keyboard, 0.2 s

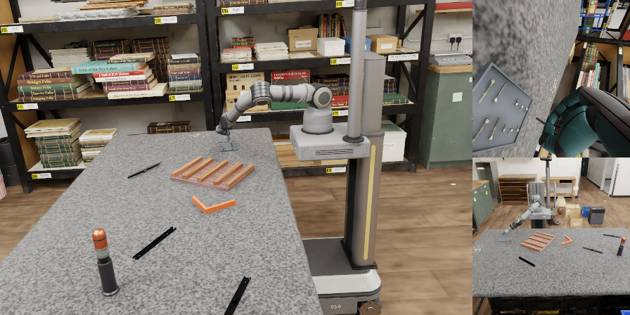R -93 671 2083, 38 64 66, -87 0 50, 0, tips 15 33 90, 16 44 91, 6 37 58. Base. Camera 743, -2 36 93, 100 6 0

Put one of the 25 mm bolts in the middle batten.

> f1 w2 B 0 13 0.0
